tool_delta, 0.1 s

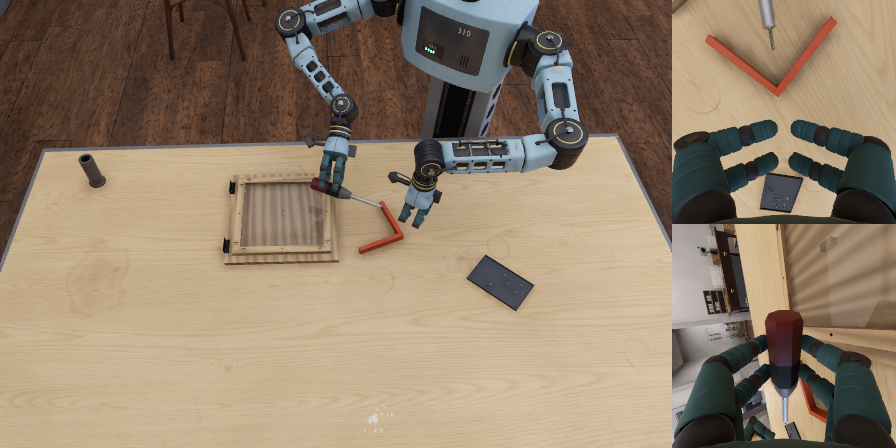R -9 1120 932, -19 48 -86, 10 88 47, 25, tips 19 -20 131, 19 21 130, -19 21 130, -19 -20 131. L 218 1130 840, -1 100 0, 49 1 87, 10, tips 19 13 109, 19 -13 109, -19 -13 109, -19 12 109. Base. Camera 1995, 1 81 59, 100 -1 0

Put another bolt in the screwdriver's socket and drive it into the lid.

R500483505503502484485t500524490i499461476m499462478r499537480 L479495506500500523499t500500500i500500500m500500500r500500499 B500500500
